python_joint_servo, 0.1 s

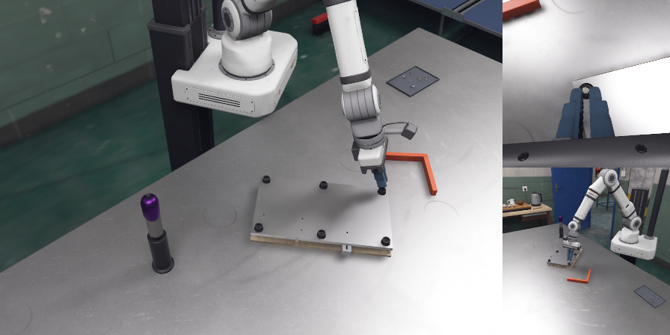R joints 42 34 115 45 21 -84, 499 -314 832, 37 1 -93, 2 -100 -1, 6. Torso joints 455. Base. Camera 449 -1152 1651, -22 67 -71, 95 31 0
arm.servo_j([0.725, 0.587, 2.011, 0.786, 0.372, -1.459])
arm.gripper.move(0.006)
torso.move(0.455)
base.move(0.000, 0.000, 0.000)

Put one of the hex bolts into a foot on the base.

arm.servo_j([0.729, 0.601, 2.019, 0.828, 0.358, -1.507])
